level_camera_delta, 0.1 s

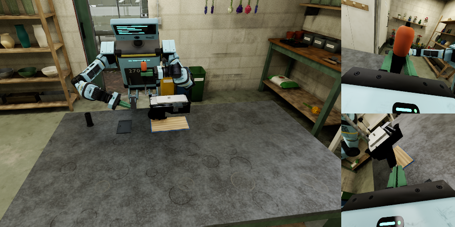R -277 667 1133, 92 39 -6, -18 28 -94, 2. L -173 452 1171, -99 0 -13, -13 0 99, 29. Base. Camera 1593, 0 54 84, 100 0 0

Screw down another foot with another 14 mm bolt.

R501484506477492489498 L456501485500496500471 B500500500
